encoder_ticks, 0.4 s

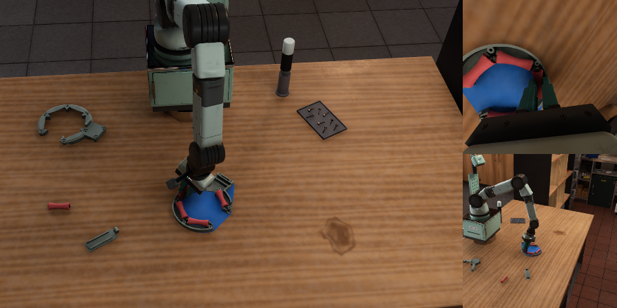R joints -9 57 -5 107 -15 31 -114, 400 -39 39, -22 -23 -95, -68 -66 32, 15. Camera 1486 -98 1429, -65 11 -75, 12 99 4
1945,2691,1995,3271,1875,2403,747,15

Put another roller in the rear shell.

1899,2696,1960,3290,1863,2362,792,0
